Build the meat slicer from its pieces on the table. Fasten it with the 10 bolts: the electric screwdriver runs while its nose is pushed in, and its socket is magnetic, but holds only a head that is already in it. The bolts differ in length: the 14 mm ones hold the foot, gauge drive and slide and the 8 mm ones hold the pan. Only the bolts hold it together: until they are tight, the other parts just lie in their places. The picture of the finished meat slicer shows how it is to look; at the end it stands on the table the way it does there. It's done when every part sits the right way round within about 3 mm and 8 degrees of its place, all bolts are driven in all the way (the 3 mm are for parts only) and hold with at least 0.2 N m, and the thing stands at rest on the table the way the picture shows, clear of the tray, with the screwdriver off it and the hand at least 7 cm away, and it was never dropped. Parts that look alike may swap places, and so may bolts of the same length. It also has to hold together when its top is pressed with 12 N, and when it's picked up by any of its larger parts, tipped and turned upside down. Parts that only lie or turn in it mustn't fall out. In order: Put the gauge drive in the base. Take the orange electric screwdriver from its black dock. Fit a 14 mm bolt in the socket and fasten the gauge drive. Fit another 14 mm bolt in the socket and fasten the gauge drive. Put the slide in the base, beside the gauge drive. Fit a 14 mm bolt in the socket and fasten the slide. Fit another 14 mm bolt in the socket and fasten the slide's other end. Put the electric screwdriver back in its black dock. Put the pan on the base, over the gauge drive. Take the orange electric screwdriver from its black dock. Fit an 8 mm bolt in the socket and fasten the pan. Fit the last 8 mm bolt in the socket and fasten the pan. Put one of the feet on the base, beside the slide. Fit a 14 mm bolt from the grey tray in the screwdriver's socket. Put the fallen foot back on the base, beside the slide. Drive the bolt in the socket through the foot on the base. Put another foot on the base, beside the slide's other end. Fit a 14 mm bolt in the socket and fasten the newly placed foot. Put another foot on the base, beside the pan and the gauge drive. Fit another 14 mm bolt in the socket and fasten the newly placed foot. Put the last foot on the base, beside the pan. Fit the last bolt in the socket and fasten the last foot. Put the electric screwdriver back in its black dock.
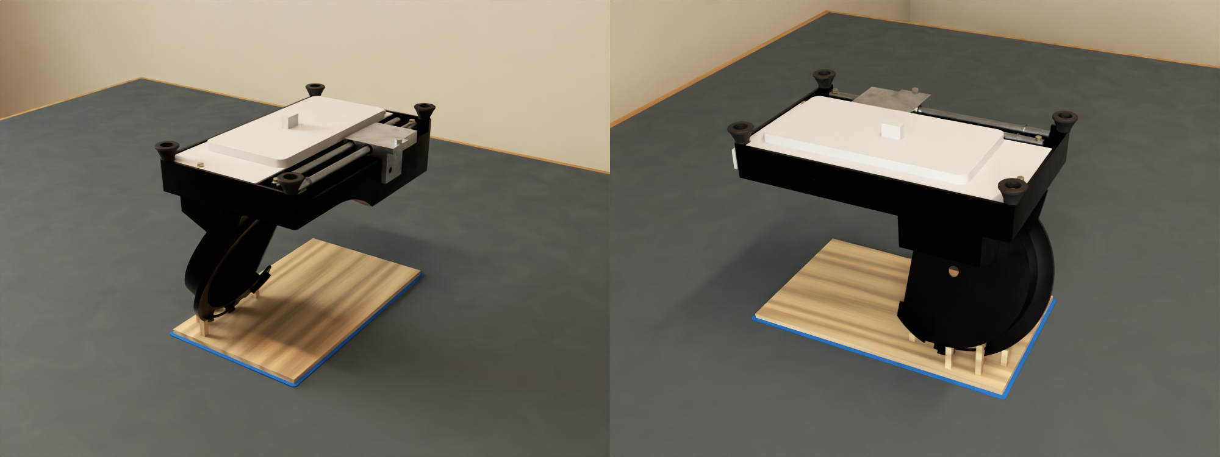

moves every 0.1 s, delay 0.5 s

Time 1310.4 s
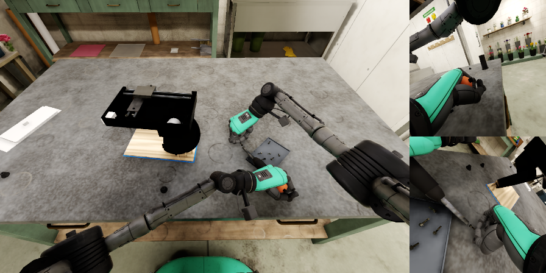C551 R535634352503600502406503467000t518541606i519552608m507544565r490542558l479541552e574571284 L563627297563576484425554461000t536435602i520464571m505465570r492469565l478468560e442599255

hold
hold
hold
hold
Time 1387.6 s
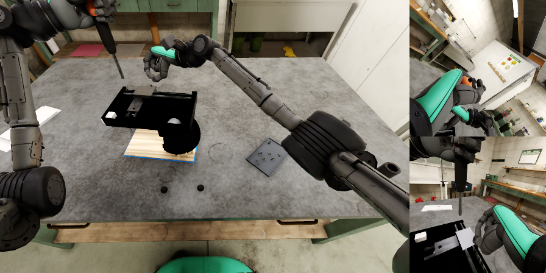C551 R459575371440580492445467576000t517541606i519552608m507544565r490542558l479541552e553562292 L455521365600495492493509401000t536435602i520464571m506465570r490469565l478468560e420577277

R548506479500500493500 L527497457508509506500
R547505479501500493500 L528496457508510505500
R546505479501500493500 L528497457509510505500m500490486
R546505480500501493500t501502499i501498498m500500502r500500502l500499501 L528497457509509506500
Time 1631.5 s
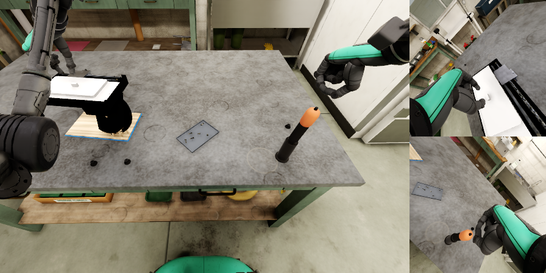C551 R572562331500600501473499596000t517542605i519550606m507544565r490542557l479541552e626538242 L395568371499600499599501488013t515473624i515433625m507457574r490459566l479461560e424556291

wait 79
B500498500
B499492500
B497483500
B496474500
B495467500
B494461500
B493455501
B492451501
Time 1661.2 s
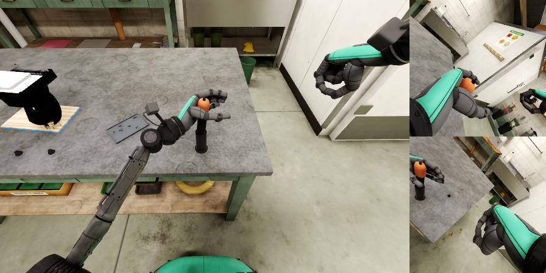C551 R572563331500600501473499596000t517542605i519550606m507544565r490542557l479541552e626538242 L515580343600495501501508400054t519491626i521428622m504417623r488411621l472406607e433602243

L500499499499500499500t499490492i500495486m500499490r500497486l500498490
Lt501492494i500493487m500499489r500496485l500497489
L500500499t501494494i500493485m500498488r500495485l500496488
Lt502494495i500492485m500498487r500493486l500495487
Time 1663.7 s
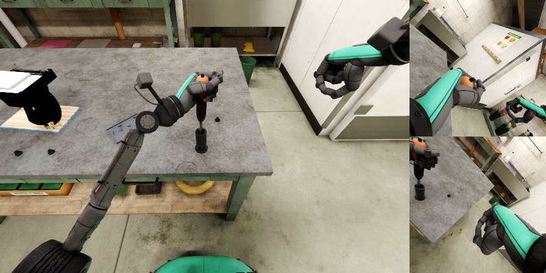C551 R572563331500600501473499596000t517542605i519550606m507544565r490542557l479541552e626538242 L515561343600493501501508400000t535435602i520463572m505464571r491468567l479469561e431600250

Li501492481
Lt498490494
Li501492480
hold
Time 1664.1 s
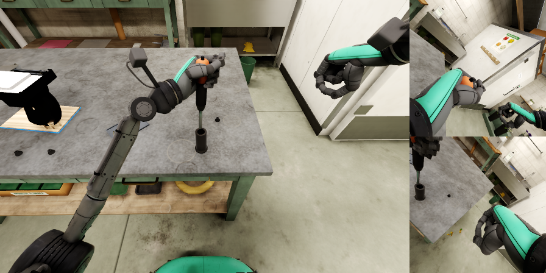C551 R572563331500600501473499596000t517542605i519550606m507544565r490542557l479541552e626538242 L515551343600494501501507400000t535435602i520463572m506464571r491468567l479469561e432598253

hold
Ll501490488
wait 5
Ll500491488
hold
hold
hold
hold
Ll500491489
hold
hold
Li500492480l499491489
hold
hold
hold
hold
Ll499491489
hold
hold
Lt498489492
hold
hold
hold
hold
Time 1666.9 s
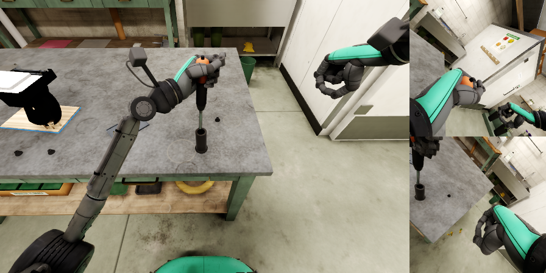C551 R572563331500600501473499596000t517542605i519550606m507544565r490542557l479541552e626538242 L515551343600494501501507400000t535435602i520464572m505465571r491468566l479469561e432598253

hold
hold
hold
hold
Lt498490493i501492480
hold
hold
Lr502490479l499491488
hold
hold
hold
hold
Lr501490479
hold
hold
hold
hold
Lt497490494l500491488
hold
hold
hold
Ll499491489
Lm500494481
hold
hold
Lt498489493
hold
Lr500490479
Lt498489492
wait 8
Li500492480r501490480
hold
hold
hold
hold
hold
hold
hold
Ll500491489
hold
hold
hold
Li501492480
hold
hold
Ll499491489
Lr502490480
hold
hold
hold
Lt498489492
hold
hold
hold
hold
Lr501490479
hold
hold
Lt498490493
hold
L495496502500499501500
L489493505
L479489511501499501500l500491489
L470485516501498500500t499490493
L464483520500497500500
L462482522500497500500
L461481522501497500500
L461481522501496500500
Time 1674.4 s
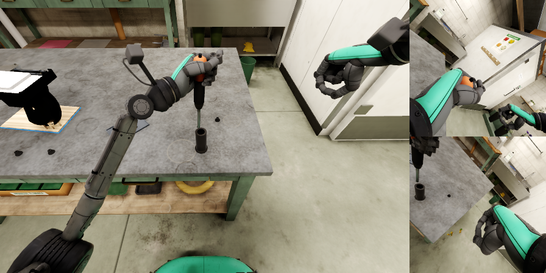C551 R572563331500600501473499596000t517542605i519550606m507544565r490542557l479541552e626538242 L513550344600494502502507400000t535435602i520464572m505465571r491468566l479469561e431598254

L461480521500496500500l499491489
L460479521500497500500r500490480
L459480522501497500500
L459481522501496500500
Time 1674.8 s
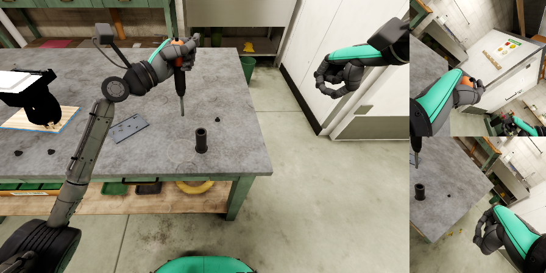C551 R572563331500600501473499596000t517542605i519550606m507544565r490542557l479541552e626538242 L499543353600493505506508400000t536435602i520464572m505465571r491468566l479469561e425594259

L459482522500496500500
L458481522500497500500
L460481522500497500500
L463482521500496500500
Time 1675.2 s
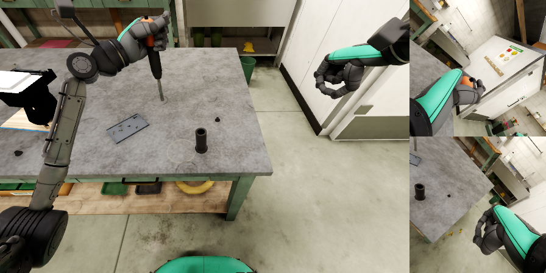C551 R572563331500600501473499596000t517542605i519550606m507544565r490542557l479541552e626538242 L482535362599492510511508401000t536435602i520464571m505465571r491468566l479469561e419588264

L471485516t498491494
L480489510500498500500i500492480
L490493504r501489480
L496497501
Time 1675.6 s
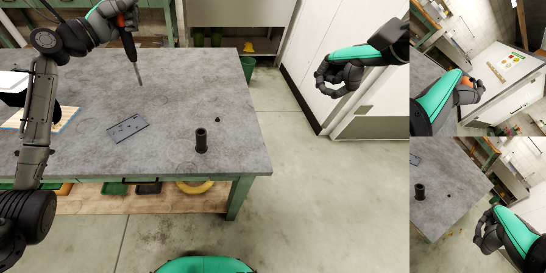C551 R572563331500600501473499596000t517542605i519550606m507544565r490542557l479541552e626538242 L464527373598491515515509402000t536435602i520464571m505465571r491468566l479469561e416581270

hold
hold
L501499499
hold
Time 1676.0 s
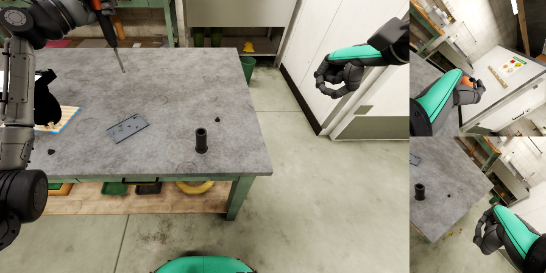C551 R572563331500600501473499596000t517542605i519550606m507544565r490542557l479541552e626538241 L451521380598490518519509402000t535435602i520464571m505465571r491469566l479469561e414575276

hold
Li501492480
hold
Lt498491495
hold
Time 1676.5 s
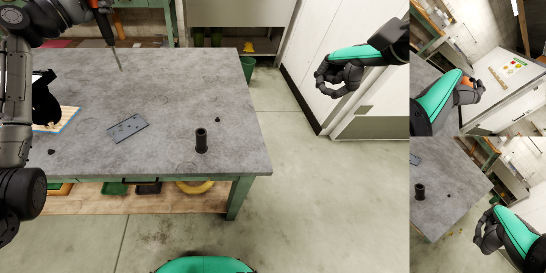C551 R572563331500600501473499596000t517542605i519550606m507544565r490542557l479541552e626538242 L450521381598490519520509402000t535435602i520464571m505465571r491469566l479469561e414574276

hold
Lm500494482 B501504500
B503510500
Lt498490493 B505518500
Ll500491489 B506525500
B508532500
B510539500
B512545500
L498499500500500501500 B513550500
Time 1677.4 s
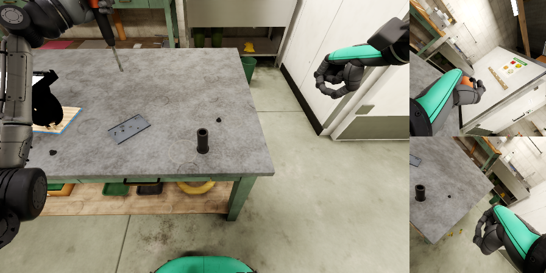C551 R571563331500600501473499596000t517542605i519550606m507544565r490542557l479541552e626538242 L450521381598490519520509402000t535436603i520464571m505465571r491469566l479469561e414574276

B514555500
B516560499
B517563499
B517566500
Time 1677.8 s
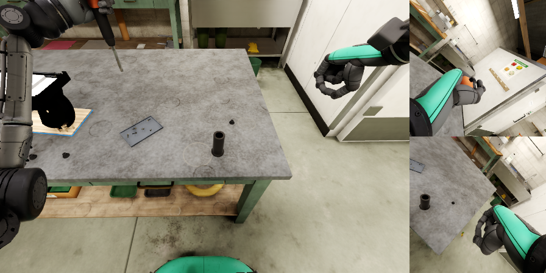C551 R571563331500600501473499596000t517542605i519550606m507544565r490542557l479541552e628538241 L450521381598490519520509402000t535435603i520464571m505465571r491469566l479469561e416574275

Lr502489480 B517568500
Ll499491489 B518570500
B518570500
Lr501489480 B518569500
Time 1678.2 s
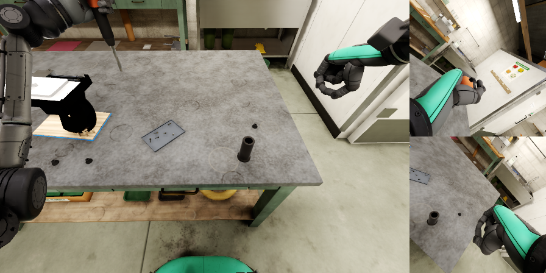C551 R572563331500600501473499596000t517542605i519550606m507544565r490542557l479541552e630538241 L450521381598490519520509402000t535435603i520464571m505465571r491469566l479469561e417574275

B518568500
B518566500
B516563499
B515559499
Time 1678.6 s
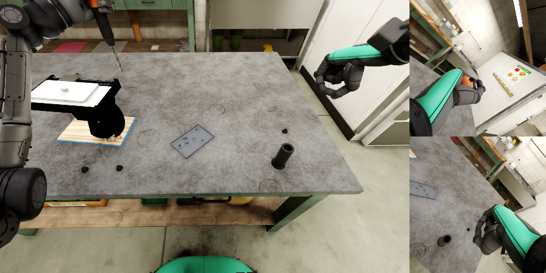C551 R572563331500600501473499596000t517542605i519550606m507544565r490542557l479541552e630538241 L450521381598490519520509402000t535435603i520464571m505465571r491469566l479469561e417574275

B514555500
L502498499 B513550500
B512544500
Lm501494483 B510538500
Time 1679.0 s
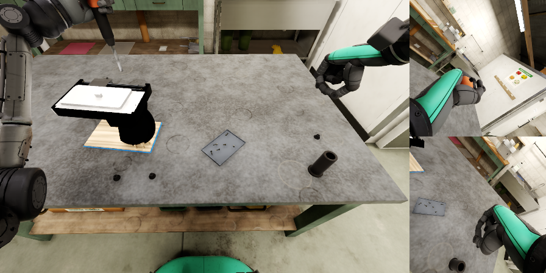C551 R572563331500600500473500596000t517542605i519550606m507544565r490542557l479541552e627538241 L450521381598490519520509402000t535435603i520464571m505465571r491469566l478469561e414574276

Lt499490493l500491489 B508531500
B506524500
B504517500
B502509500
